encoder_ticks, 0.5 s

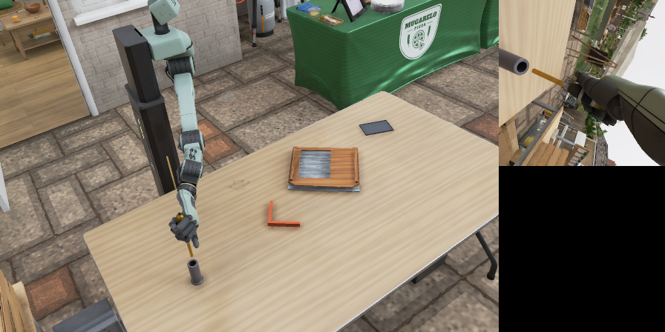R joints 109 57 58 -24 -44 -57, -318 -820 261, -92 -24 -32, 26 -96 -2, 0, tips 78 115 95, 29 59 105, 7 51 92, -15 50 84. Torso joints 483. Base. Camera -449 -1860 1331, 31 71 -63, 88 -47 -10
3292,2692,2713,1772,1549,1404,0,78,115,95,29,59,105,7,51,92,-15,50,84,483,0,0,2048

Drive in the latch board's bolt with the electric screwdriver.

3292,2692,2714,1775,1546,1404,1,79,114,95,29,57,102,7,51,88,-15,49,81,484,0,0,2048
